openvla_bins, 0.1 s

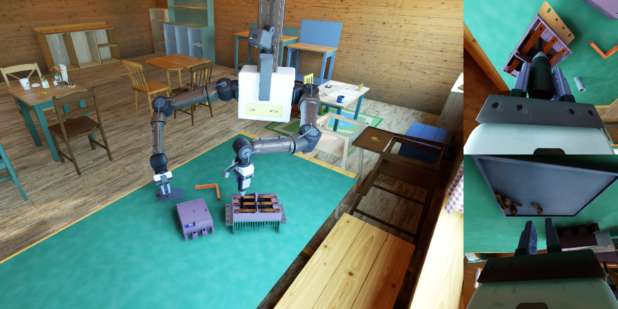R -363 202 1525, 20 97 11, 90 -23 37, 18. L 47 123 1217, 0 85 53, -53 -45 72, 37. Base. Camera 1024, 0 -85 -53

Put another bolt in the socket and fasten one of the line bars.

128 126 127 128 128 128 50 128 128 128 128 128 128 1 128 128 128
